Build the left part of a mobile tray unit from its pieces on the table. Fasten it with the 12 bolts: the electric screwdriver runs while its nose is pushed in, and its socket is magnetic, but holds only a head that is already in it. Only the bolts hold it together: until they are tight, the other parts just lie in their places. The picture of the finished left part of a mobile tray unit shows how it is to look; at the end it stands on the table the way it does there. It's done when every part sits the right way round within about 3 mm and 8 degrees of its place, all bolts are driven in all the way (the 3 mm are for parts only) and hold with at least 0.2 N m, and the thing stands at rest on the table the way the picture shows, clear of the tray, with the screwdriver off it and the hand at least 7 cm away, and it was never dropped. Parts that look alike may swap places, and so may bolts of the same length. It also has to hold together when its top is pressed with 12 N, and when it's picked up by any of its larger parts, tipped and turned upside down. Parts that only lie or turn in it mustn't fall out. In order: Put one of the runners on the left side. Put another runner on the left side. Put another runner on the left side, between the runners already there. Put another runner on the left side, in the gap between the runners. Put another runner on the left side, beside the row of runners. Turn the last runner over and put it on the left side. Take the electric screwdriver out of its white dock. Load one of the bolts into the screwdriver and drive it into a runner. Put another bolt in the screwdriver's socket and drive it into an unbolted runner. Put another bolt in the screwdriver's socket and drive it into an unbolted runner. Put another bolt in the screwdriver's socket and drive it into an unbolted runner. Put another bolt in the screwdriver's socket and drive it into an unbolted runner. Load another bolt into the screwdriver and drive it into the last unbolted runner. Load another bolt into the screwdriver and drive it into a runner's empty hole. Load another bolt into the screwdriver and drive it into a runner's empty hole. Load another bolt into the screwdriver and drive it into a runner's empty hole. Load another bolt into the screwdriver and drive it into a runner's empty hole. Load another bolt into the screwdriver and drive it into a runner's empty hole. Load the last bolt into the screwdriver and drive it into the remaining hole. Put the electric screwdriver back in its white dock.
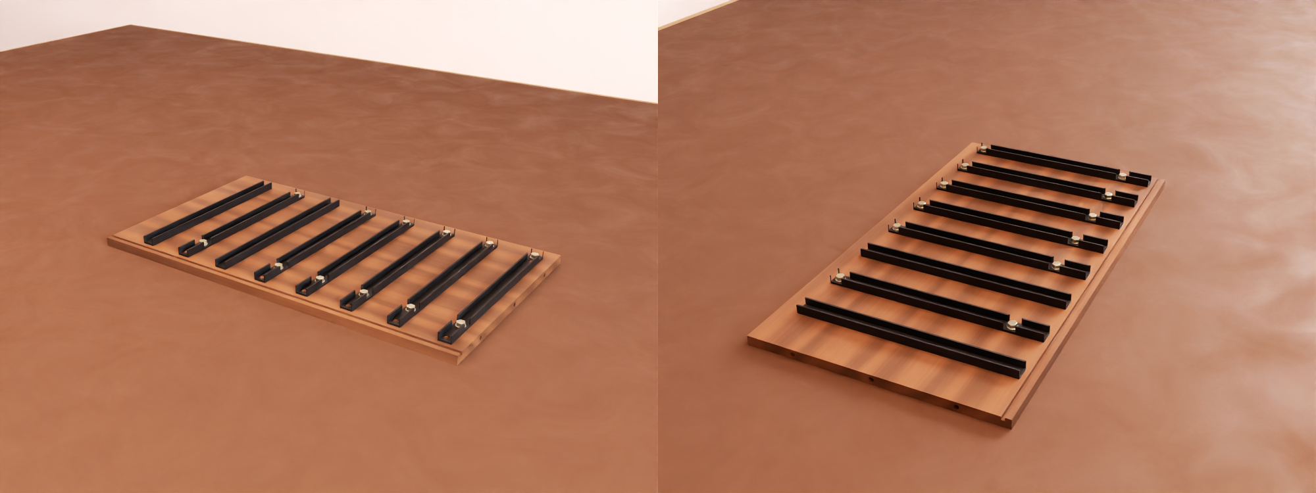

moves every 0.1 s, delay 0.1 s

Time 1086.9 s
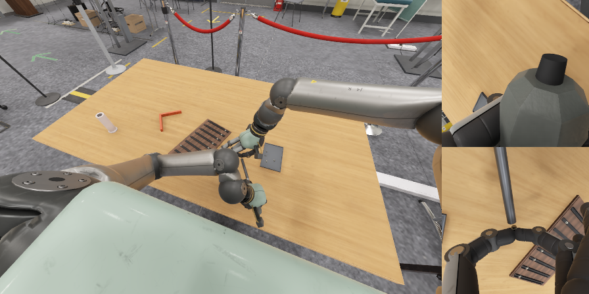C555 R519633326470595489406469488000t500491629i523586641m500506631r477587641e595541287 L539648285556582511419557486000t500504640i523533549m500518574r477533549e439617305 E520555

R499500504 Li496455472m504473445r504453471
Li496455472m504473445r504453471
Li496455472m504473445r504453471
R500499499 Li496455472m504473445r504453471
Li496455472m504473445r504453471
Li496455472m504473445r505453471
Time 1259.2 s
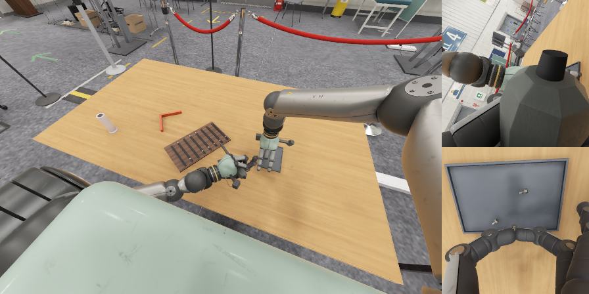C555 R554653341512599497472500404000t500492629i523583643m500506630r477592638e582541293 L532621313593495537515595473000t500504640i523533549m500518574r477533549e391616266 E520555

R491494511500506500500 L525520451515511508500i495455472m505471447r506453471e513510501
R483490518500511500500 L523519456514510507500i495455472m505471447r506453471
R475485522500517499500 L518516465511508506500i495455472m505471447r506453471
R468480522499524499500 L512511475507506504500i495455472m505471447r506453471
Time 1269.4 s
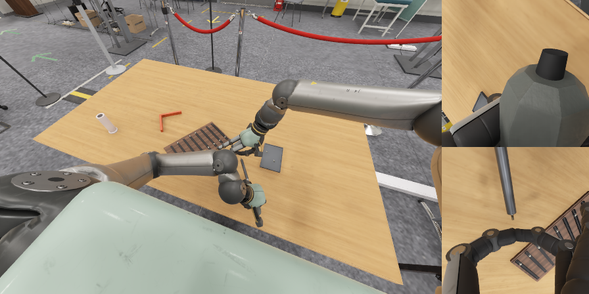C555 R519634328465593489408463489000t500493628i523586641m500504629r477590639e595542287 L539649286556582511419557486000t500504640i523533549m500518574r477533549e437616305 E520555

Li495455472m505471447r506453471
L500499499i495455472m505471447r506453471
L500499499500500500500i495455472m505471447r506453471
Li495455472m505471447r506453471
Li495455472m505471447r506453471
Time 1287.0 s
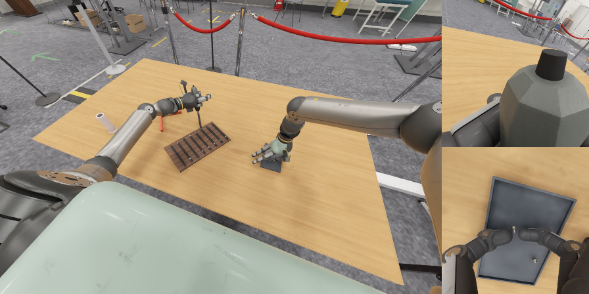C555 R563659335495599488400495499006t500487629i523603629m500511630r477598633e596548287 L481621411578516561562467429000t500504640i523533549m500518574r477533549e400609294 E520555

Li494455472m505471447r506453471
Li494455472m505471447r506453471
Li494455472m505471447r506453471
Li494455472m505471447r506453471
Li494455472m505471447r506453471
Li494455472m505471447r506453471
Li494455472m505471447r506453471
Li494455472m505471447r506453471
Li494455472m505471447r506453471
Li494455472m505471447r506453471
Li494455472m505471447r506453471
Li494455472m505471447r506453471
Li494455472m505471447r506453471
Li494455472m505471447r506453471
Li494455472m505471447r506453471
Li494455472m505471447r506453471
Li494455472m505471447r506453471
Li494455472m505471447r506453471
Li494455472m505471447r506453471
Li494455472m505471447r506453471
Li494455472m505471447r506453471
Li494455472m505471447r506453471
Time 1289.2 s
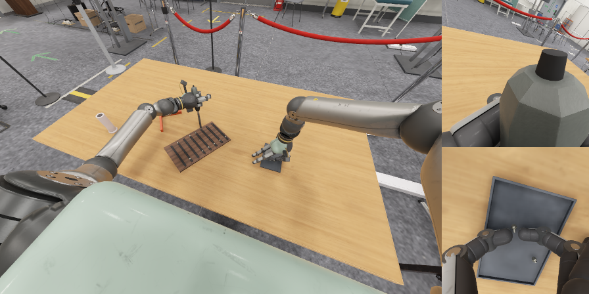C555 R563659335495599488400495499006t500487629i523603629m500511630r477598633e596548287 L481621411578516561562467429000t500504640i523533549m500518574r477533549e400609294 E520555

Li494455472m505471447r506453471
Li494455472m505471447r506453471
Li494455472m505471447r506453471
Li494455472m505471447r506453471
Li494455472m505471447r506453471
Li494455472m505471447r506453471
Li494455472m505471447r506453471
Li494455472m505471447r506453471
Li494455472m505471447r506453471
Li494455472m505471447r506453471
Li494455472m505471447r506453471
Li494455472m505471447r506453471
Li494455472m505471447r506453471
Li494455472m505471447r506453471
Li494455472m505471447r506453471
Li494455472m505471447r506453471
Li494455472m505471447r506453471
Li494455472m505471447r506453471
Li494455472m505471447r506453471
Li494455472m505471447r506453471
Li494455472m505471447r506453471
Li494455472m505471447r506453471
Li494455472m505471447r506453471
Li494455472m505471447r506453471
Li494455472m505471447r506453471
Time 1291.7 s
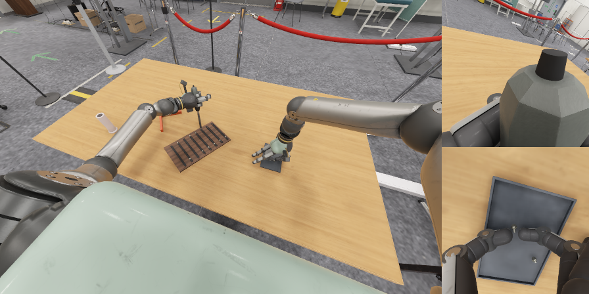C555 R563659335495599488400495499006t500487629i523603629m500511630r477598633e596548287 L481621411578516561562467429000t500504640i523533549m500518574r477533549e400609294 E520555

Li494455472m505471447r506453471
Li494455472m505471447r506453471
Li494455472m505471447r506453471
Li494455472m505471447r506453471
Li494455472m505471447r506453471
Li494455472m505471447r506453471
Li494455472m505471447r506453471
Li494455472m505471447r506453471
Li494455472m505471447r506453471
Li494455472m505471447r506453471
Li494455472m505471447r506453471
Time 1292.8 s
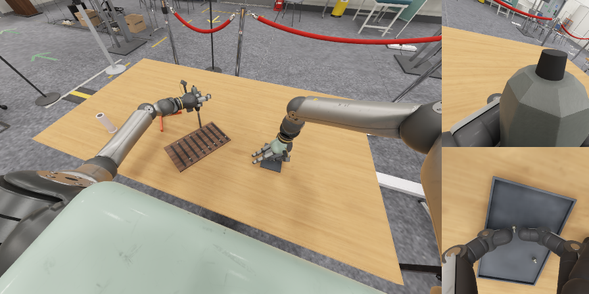C555 R563659335495599488400495499006t500487629i523603629m500511630r477598633e596548287 L481621411578516561562467429000t500504640i523533549m500518574r477533549e400609294 E520555

Li494455472m505471447r506453471
Li494455472m505471447r506453471
Li494455472m505471447r506453471
Li494455472m505471447r506453471
Li494455472m505471447r506453471
L500499498i494455472m505471447r506453471
L500501498i494455472m505471447r506453471
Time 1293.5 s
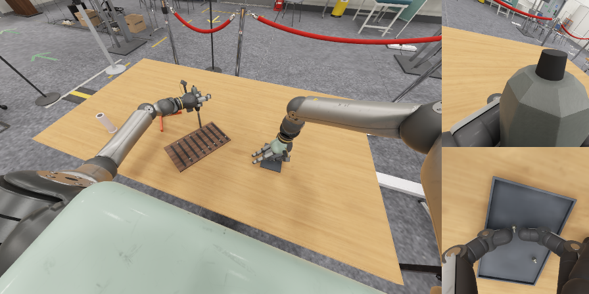C555 R563659335495599488400495499006t500487629i523603629m500511630r477598633e596548287 L481621411578516561562467429000t500504640i523533549m500518574r477533549e400609294 E520555

L501502498i494455472m505471447r506453471
L501503498i494455472m505471447r506453471
L501503499i494455472m505471447r506453471
L501503499i494455472m505471447r506453471
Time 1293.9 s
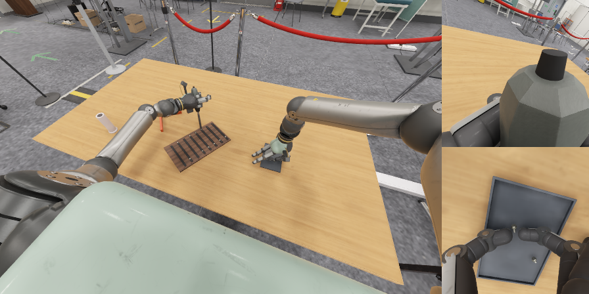C555 R563659335495599488400495499006t500487629i523603629m500511630r477598633e596548287 L481622410578516561562467429000t500504640i523533549m500518574r477533549e401610294 E520555

Rt500500501 L501498498i494455472m505471447r506453471
Li494455472m505471447r506453471
L500497499i494455472m505471447r506453471
R500499499 Li494455472m505471447r506453471
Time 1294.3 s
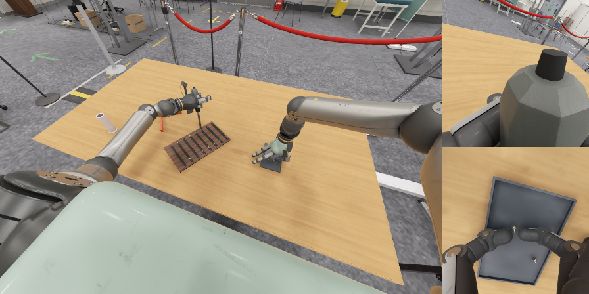C555 R564659335495599488400495499006t500488629i523603629m500511630r477598633e596548287 L481623410578517560562467429000t500504640i523533549m500518574r477533549e401610294 E520555

Li494455472m505471447r506453471
Rt500499501 Li494455472m505471447r506453471
Li494455472m505471447r506453471
Li494455472m505471447r506453471
Li494455472m505471447r506453471
Rt500499500 Li494455472m505471447r506453471
Li494455472m505471447r506453471
Li494455472m505471447r506453471
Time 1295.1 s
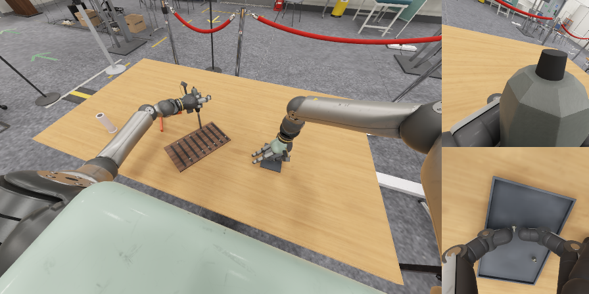C555 R563659336495599488400495499006t500487629i523603629m500511630r477598633e596548287 L481622411578516561562467429000t500504640i523533549m500518574r477533549e401610294 E520555

Li494455472m505471447r506453471
Li494455472m505471447r506453471
Li494455472m505471447r506453471
Li494455472m505471447r506453471
Li494455472m505471447r506453471
Li494455472m505471447r506453471
Rt500500499 Li494455472m505471447r506453471
Rt500501500 Li494455472m505471447r506453471
Li494455472m505471447r506453471
Li494455472m505471447r506453471
Li494455472m505471447r506453471
Li494455472m505471447r506453471
Li494455472m505471447r506453471
Rt500499500 Li494455472m505471447r506453471
Li494455472m505471447r506453471
Li494455472m505471447r506453471
Li494455472m505471447r506453471
Li494455472m505471447r506453471
Li494455472m505471447r506453471
Li494455472m505471447r506453471
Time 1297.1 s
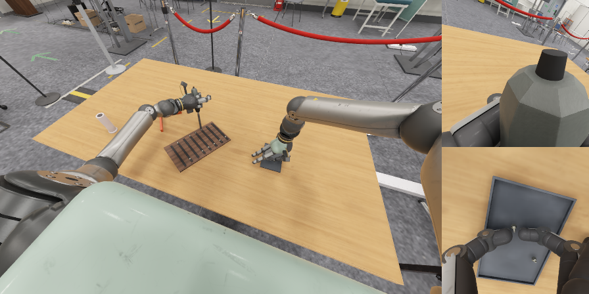C555 R563659335495599488400495499006t500487629i523603629m500511630r477598633e596548287 L481622411578516561562467429000t500504640i523533549m500518574r477533549e401610294 E520555

Li494455472m505471447r506453471
Li494455472m505471447r506453471
Li494455472m505471447r506453471
Li494455472m506471447r506453471
Li494455472m506471447r506453471
Li494455472m506471447r506453471
Li494455472m506471447r506453471
Li494455472m506471447r506453471
Li494455472m506471447r506453471
Li494455472m506471447r506453471
Li494455472m506471447r506453471
Li494455472m506471447r506453471
Li494455472m506471447r506453471
Li494455472m506471447r506453471
Li494455472m506471447r506453471
Li494455472m506471447r506453471
Li494455472m506471447r506453471
Li494455472m506471447r506453471
Li494455472m506471447r506453471
Li494455472m506471447r506453471
Li494455472m506471447r506453471
Li494455472m506471447r506453471
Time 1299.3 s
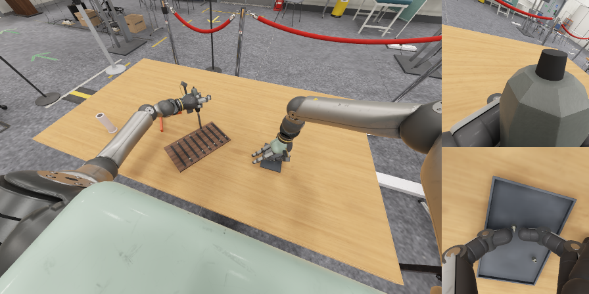C555 R563659335495599488400495499006t500487629i523603629m500511630r477598633e596548287 L481622411578516561562467429000t500504640i523533549m500518574r477533549e401610294 E520555

Li494455472m506471447r506453471
Li494455472m506471447r506453471
Li494455472m506471447r506453471
Li494455472m506471447r506453471
Li494455472m506471447r506453471
Li494455472m506471447r506453471
Li494455472m506471447r506453471
Li494455472m506471447r506453471
Li494455472m506471447r506453471
Li494455472m506471447r506453471
Li494455472m506471447r506453471
Li494455472m506471447r506453471
Li494455472m506471447r506453471
Li494455472m506471447r506453471
Li494455472m506471447r506453471
Li494455472m506471447r506453471
Li494455472m506471447r506453471
Li494455472m506471447r506453471
Li494455472m506471447r506453471
Li494455472m506471447r506453471
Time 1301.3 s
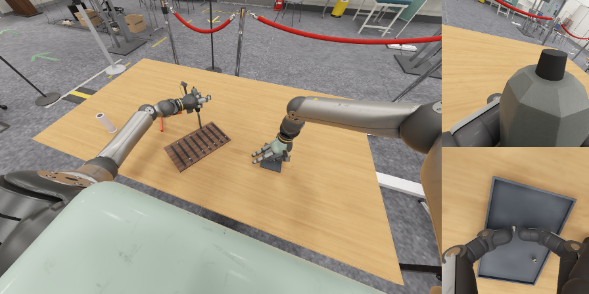C555 R563659335495599488400495499006t500487629i523603629m500511630r477598633e596548287 L481622411578516561562467429000t500504640i523533549m500518574r477533549e401610294 E520555

Li494455472m506471447r506453471
Li494455472m506471447r506453471
Li494455472m506471447r506453471
Li494455472m506471447r506453471
Li494455472m506471447r506453471
Li494455472m506471447r506453471
Li494455472m506471447r506453471
Li494455472m506471447r506453471
Li494455472m506471447r506453471
Li494455472m506471447r506453471
Li494455472m506471447r506453471
Li494455472m506471447r506453471
Li494455472m506471447r506453471
Li494455472m506471447r506453471
Li494455472m506471447r506453471
Li494455472m506471447r506453471
L501499499i494455472m506471447r506453471
Li494455472m506471447r506453471
L501500500i494455472m506471447r506453471
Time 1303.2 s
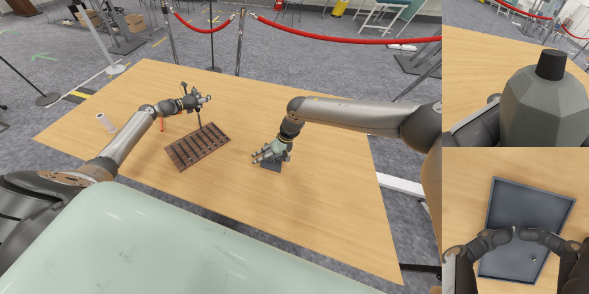C555 R563659336495599488400495499007t500487629i523603629m500511630r477598633e596548287 L481622411578516561562467429000t500504640i523533549m500518574r477533549e401610294 E520555

L501500501500500501500i494455472m506471447r506453471
L500499501i494455472m506471447r506453471
L500499501i494455472m506471447r506453471
L500499500i494455472m506471447r506453471
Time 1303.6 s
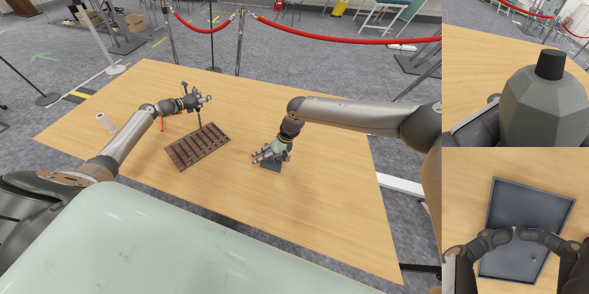C555 R563659336495599488400495499007t500487629i523603629m500511630r477598633e596548287 L481623411578517560562467429000t500504640i523533549m500518574r477533549e401609295 E520555

L500498499501500501500i494455472m506471447r506453471
L502493492507500502500i494455472m506471447r506453471
L505489483513500504500i494455472m506471447r506453471
L506488477516500504500i494455472m506471447r506453471
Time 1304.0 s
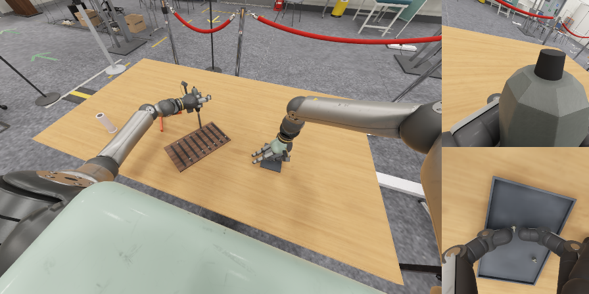C555 R563659335495599488400495499006t500487629i523603629m500511630r477598633e596548287 L481622411578515561563471428000t500504640i523533549m500518574r477533549e401610294 E520555

L506489477516500504500i494455472m506471447r506453471
L506491477516500504500i494455472m506471447r506453471
L506492478515500504500i494455472m506471447r506453471
L504496485510500503500i494455472m506471447r506453471
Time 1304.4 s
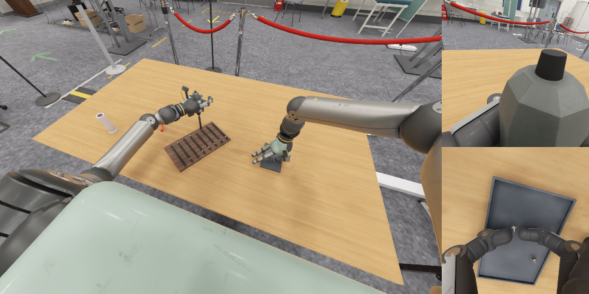C555 R563659336495599488400495499006t500487629i523603629m500511630r477598633e596548287 L483618403577507564564489424000t500504640i523533549m500518574r477533549e398613285 E520555

L502498494i494455472m506471447r506453471
Li494455472m506471447r506453471
L501499499i494455472m506471447r506453471
Li494455472m506471447r506453471
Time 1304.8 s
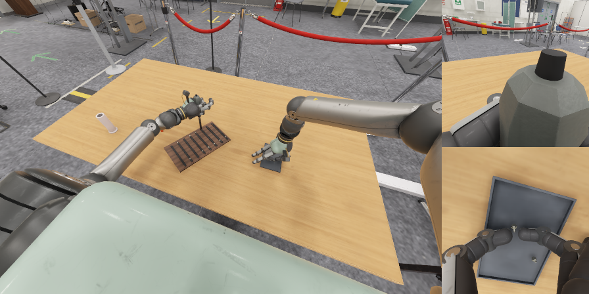C555 R563659336495599488400495499006t500487629i523603629m500511630r477598633e596548287 L485617398577502564564500423000t500504640i523533549m500518574r477533549e397614282 E520555

Li494455472m506471447r506453471
Li494455472m506471447r506453471
Li494455472m506471447r506453471
Li494455472m506471447r506453471
L500500499i494455472m506471447r506453471
L500502498i494455472m506471447r506453471
L501506498i494455472m506471447r506453471
L501509499i494455472m506471447r506453471
L501510499i494455472m506471447r506453471
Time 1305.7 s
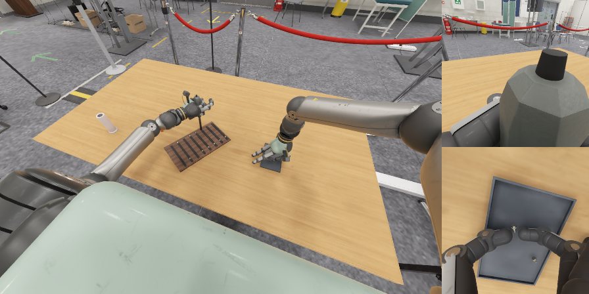C555 R563659336495599488400495499006t500487629i523603629m500511630r477598633e596548288 L485618398577502564564501423000t500504640i523533549m500518574r477533549e397615282 E520555

L501510498i494455472m506471447r506453471
L501512498i494455472m506471447r506453471
L500513498i494455472m506471447r506453471
Li494455472m506471447r506453471
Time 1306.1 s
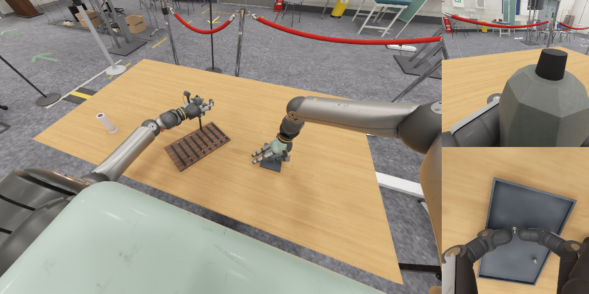C555 R563659336495599488400495499006t500487629i523603629m500511630r477598633e596548288 L485619399576503564564501423000t500504640i523533549m500518574r477533549e397615283 E520555

Li494455472m506471447r506453471
L500512497i494455472m506471447r506453471
Li494455472m506471447r506453471
Li494455472m506471447r506453471
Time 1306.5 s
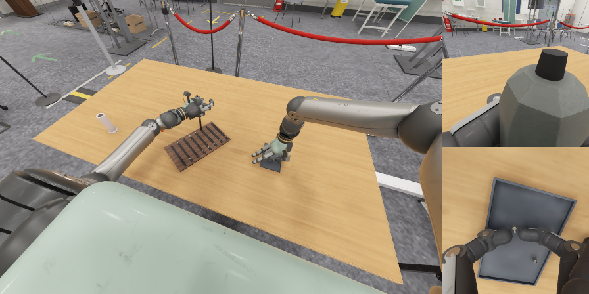C555 R563659336495599488400495499006t500487629i523603629m500511630r477598633e595548288 L485619399576504564564500424000t500504640i523533549m500518574r477533549e397615283 E520555

Li494455472m506471447r506453471
Li494455472m506471447r506453471
Li494455472m506471447r506453471
Li494455472m506471447r506453471
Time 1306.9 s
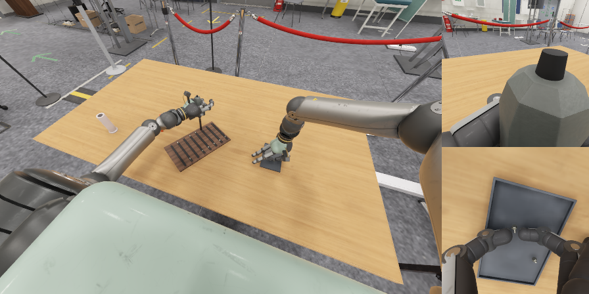C555 R563659336495599488400495499006t500487629i523603629m500511630r477598633e595548288 L485619399576504564564501424000t500504640i523533549m500518574r477533549e397615283 E520555

Li494455472m506471447r506453471
Li494455472m506471447r506453471
Li494455472m506471447r506453471
Li494455472m506471447r506453471
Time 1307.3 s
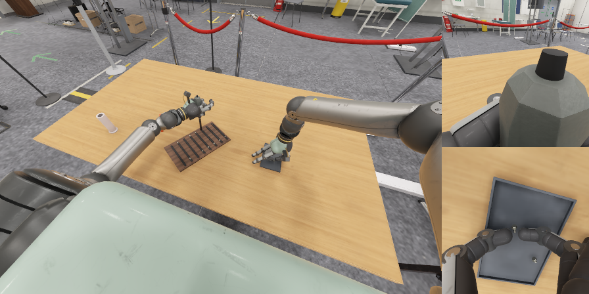C555 R563659336495599488400495499006t500487629i523603629m500511630r477598633e595548288 L485619399576504564564501424000t500504640i523533549m500518574r477533549e397615283 E520555

Li494455472m506471447r506453471
Li494455472m506471447r506453471
Li494455472m506471447r506453471
Li494455472m506471447r506453471
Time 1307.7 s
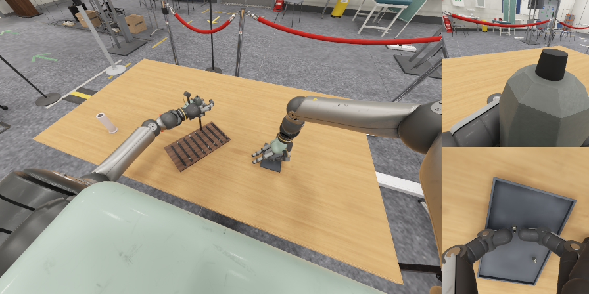C555 R563659336495599488400495499006t500487629i523603629m500511630r477598633e596548288 L485620399576504564564500424000t500504640i523533549m500518574r477533549e397615283 E520555

Li494455472m506471447r506453471
Li494455472m506471447r506453471
Li494455472m506471447r506453471
Li494455472m506471447r506453471
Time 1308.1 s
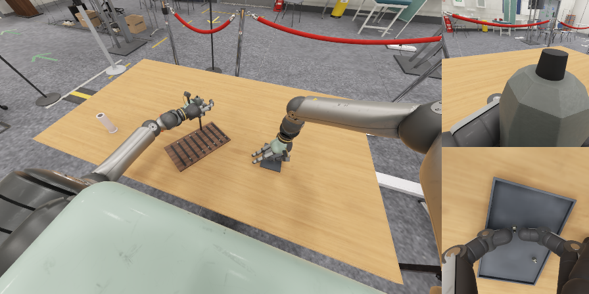C555 R563659336495599488400495499006t500487629i523603629m500511630r477598633e596548288 L485620399576503565565500424000t500504640i523533549m500518574r477533549e397615283 E520555

Li494455472m506471447r506453471
Li494455472m506471447r506453471
Li494455472m506471447r506453471
Li494455472m506471447r506453471
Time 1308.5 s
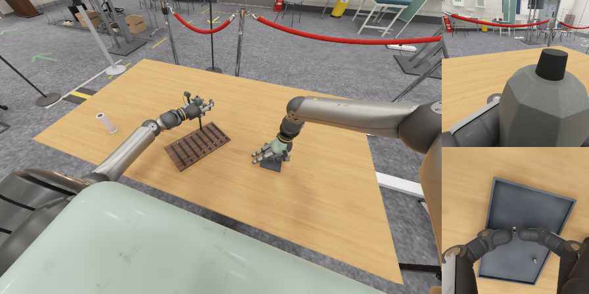C555 R563659336495599488400495499006t500487629i523603629m500511630r477598633e596548288 L485620399576504564564501424000t500504640i523533549m500518574r477533549e397615283 E520555

Li494455472m506471447r506453471
Li494455472m506471447r506453471
Li494455472m506471447r506453471
Li494455472m506471447r506453471
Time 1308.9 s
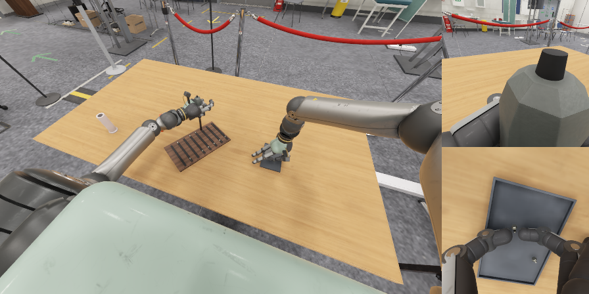C555 R563659336495599488400495499006t500487629i523603629m500511630r477598633e596548288 L485620399576504564564500424000t500504640i523533549m500518574r477533549e397615283 E520555

Li494455472m506471447r506453471
Li494455472m506471447r506453471
Li494455472m506471447r506453471
Li494455472m506471447r506453471
Li494455472m506471447r506453471
Li494455472m506471447r506453471
Li494455472m506471447r506453471
Li494455472m506471447r506453471
Li494455472m506471447r506453471
Li494455472m506471447r506453471
Li494455472m506471447r506453471
Rt500501500m500499500 L500509497i494455472m506471447r506453471
R500501499t500505500m500496500 L501505496502501499500i494455472m506471447r506453471
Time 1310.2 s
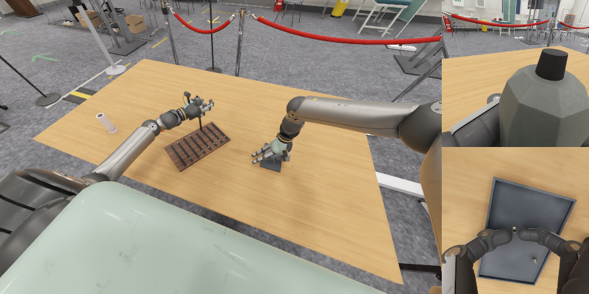C555 R563659336495599488400495499006t500487629i523603629m500511630r477598633e596548288 L485620399576504564564500424000t500504640i523533549m500518574r477533549e397615283 E520555

R500502499 L502499494503501500500i494455472m506471447r506453471
R500501498t500504500m500495500 L505498490507501502500i494455472m506471447r506453471
Rt500503500m500496500 L508500484511500505500i494455472m506471447r506453471
Rt500499500m500499499 L511502480514500507500i494455472m506471447r506453471
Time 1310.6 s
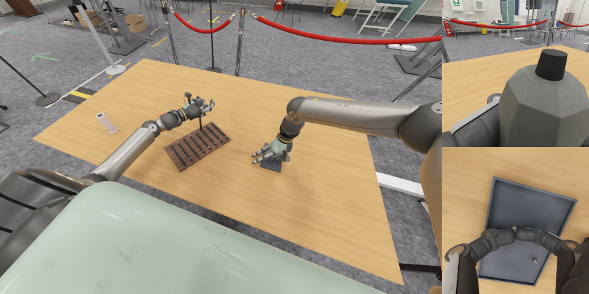C555 R563659336495599488400495499000t500492628i523603629m500507630r477598633e596548287 L486619396577502564564507423000t500504640i523533549m500518574r477533549e397615282 E520555

Rt500501499i500496504m500496498r500502498 L513504477516500509500i494455472m506471447r506453471e497502490
Rt500502498i500494505m500495497r500499501 L515506477516500510500i494455472m506471447r506453471
Ri500494505r500497502 L515507478516501509500i494455472m506471447r506453471
R501494499i500494505r500497502 L513508479515501509500i494455472m506471447r506453471
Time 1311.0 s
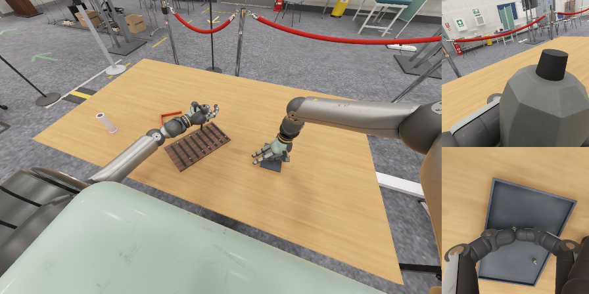C555 R563659336495599488400495499000t500491628i523598633m500506630r477596635e596548288 L492619388577499564561533428000t500504640i523533549m500518574r477533549e395615277 E520555

R501488500i500494505r500497502 L512509480514500508500i494455472m506471447r506453471
R501484500i500493505r500494504 L510508483512500507500i494455472m506471447r506453471
R500484499i500497502r500494504 L507506487510500505500i494455472m506471447r506453471
R500489499r500495503 L505503491507500503500i494455472m506471447r506453471
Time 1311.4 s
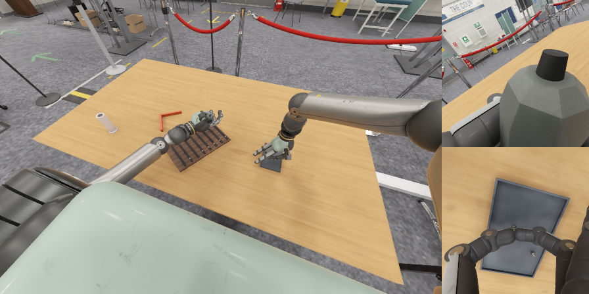C555 R564655336495599488400495499000t500491628i523592638m500506630r477592637e597546287 L496621381577497563556551435000t500504640i523533549m500518574r477533549e394616274 E520555

Ri500498501r500496502 L503500494505501502500i494455472m506471447r506453471
Ri500497502r500496502 L501497496i494455472m506471447r506453471
Ri500496502r500496502 L500494497501500500500i494455472m506471447r506453471
Ri500497502r500496502 Li494455472m506471447r506453471
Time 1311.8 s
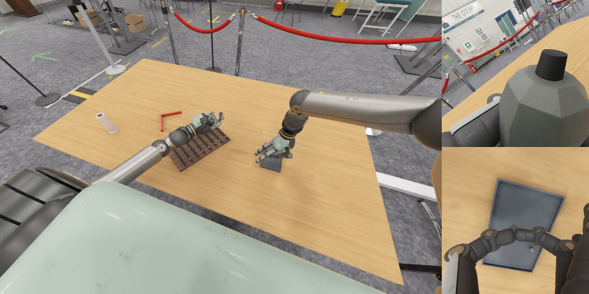C555 R564652335495599488400495499000t500491628i523589640m500506630r477585641e597544286 L498622378578495563553558438000t500504640i523533549m500518574r477533549e394617273 E520555

Ri500497502 Li494455472m506471447r506453471
Ri500497502 Li494455472m506471447r506453471
Ri500499501 Li494455472m506471447r506453471
Li494455472m506471447r506453471
Ri500501499 L501498499500500501500i494455472m506471447r506453471
Ri500503498 Li494455472m506471447r506453471
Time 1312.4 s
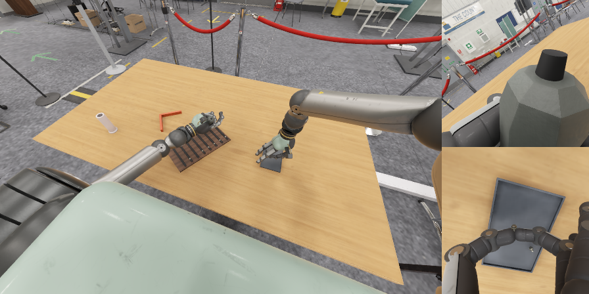C555 R564652335495599488400495499000t500491628i523586642m500506630r477582643e597544286 L498621378578494563554558439000t500504640i523533549m500518574r477533549e394617272 E520555

Ri500502498 Li494455472m506471447r506453471
Ri500500499 Li494455472m506471447r506453471
Ri500498501 Li494455472m506471447r506453471
Ri500496502 Li494455472m506471447r506453471
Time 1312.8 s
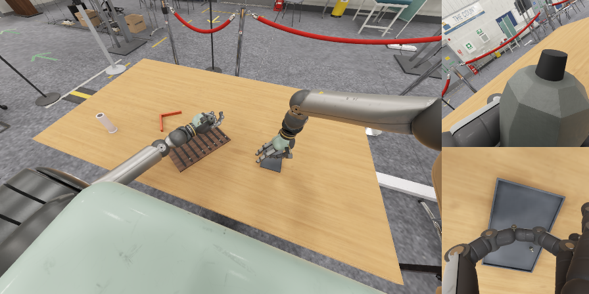C555 R564652335495599488400495499000t500491628i523586641m500506630r477582643e597544286 L498621378578495563553558439000t500504640i523533549m500518574r477533549e394617272 E520555

Ri500496502 Li494455472m506471447r506453471
Li494455472m506471447r506453471
Li494455472m506471447r506453471
Li494455472m506471447r506453471
Li494455472m506471447r506453471
Li494455472m506471447r506453471
Li494455472m506471447r506453471
Li494455472m506471447r506453471
Li494455472m506471447r506453471
Li494455472m506471447r506453471
Li494455472m506471447r506453471
Li494455472m506471447r506453471
Li494455472m506471447r506453471
Li494455472m506471447r506453471
Li494455472m506471447r506453471
Li494455472m506471447r506453471
Li494455472m506471447r506453471
Li494455472m506471447r506453471
Li494455472m506471447r506453471
Li494455472m506471447r506453471
Li494455472m506471447r506453471
Li494455472m506471447r506453471
Li494455472m506471447r506453471
Li494455472m506471447r506453471
Li494455472m506471447r506453471
Rm500497498 Li494455472m506471447r506453471
Rt500503498 Li494455472m506471447r506453471
Li494455472m506471447r506453471
Li494455472m506471447r506453471
Li494455472m506471447r506453471
Li494455472m506471447r506453471
Li494455472m506471447r506453471
Li494455472m506471447r506453471
Li494455472m506471447r506453471
Li494455472m506471447r506453471
Li494455472m506471447r506453471
Li494455472m506471447r506453471
Li494455472m506471447r506453471
Li494455472m506471447r506453471
Li494455472m506471447r506453471
Rm500497499 Li494455472m506471447r506453471
Li494455472m506471447r506453471
Li494455472m506471447r506453471
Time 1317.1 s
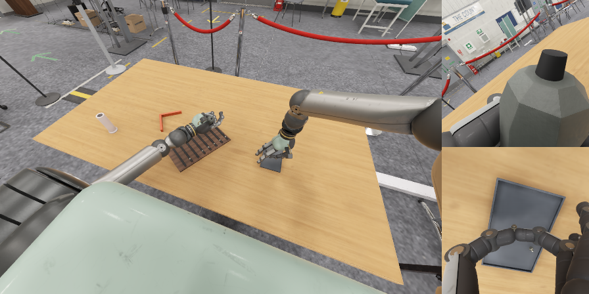C555 R564652335495599488400495499000t500491628i523582643m500506630r477582643e597544286 L498621378578495563553558439000t500504640i523533549m500518574r477533549e394617272 E520555

Li494455472m506471447r506453471
Li494455472m506471447r506453471
Li494455472m506471447r506453471
Li494455472m506471447r506453471
Li494455472m506471447r506453471
Li494455472m506471447r506453471
Li494455472m506471447r506453471
Li494455472m506471447r506453471
Li494455472m506471447r506453471
Li494455472m506471447r506453471
Li494455472m506471447r506453471
Li494455472m506471447r506453471
Li494455472m506471447r506453471
Li494455472m506471447r506453471
Li494455472m506471447r506453471
Li494455472m506471447r506453471
Li494455472m506471447r506453471
Li494455472m506471447r506453471
Li494455472m506471447r506453471
Li494455472m506471447r506453471
Li494455472m506471447r506453471
Li494455472m506471447r506453471
L501496497500500501500i494455472m506471447r506453471
L502492495501500501500i494455472m506471447r506453471
L507488488503501502500i494455472m506471447r506453471
L514485477505503503500i494455472m506471447r506453471
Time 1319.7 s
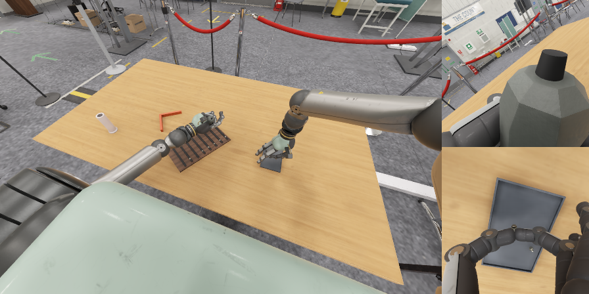C555 R564652335495599488400495499000t500491628i523582643m500506630r477582643e597544286 L498620377578494563553559439000t500504640i523533549m500518574r477533549e394616272 E520555

L521486465508505505500i494455472m506471447r506453471
L528488453511506507500i494455472m506471447r506453471
L532490444513507507500i494455472m506471447r506453471
L532493442514507507500i494455472m506471447r506453471e498501491
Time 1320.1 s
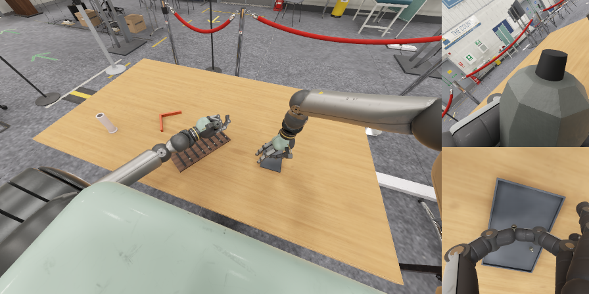C555 R564652335495599488400495499000t500491628i523582643m500506630r477582643e597544286 L507615363582493557545569444000t500504640i523533549m500518574r477533549e392616269 E520555

R499495499 L531499442514508508500i494455472m506471447r506453471
R496490499 L532504442514508508500i494455472m506471447r506453471
R492482500500499500500 L531507443515508508500i494455472m506471447r506453471
R488474500 L531510442515508509500i494455472m506471447r506453471
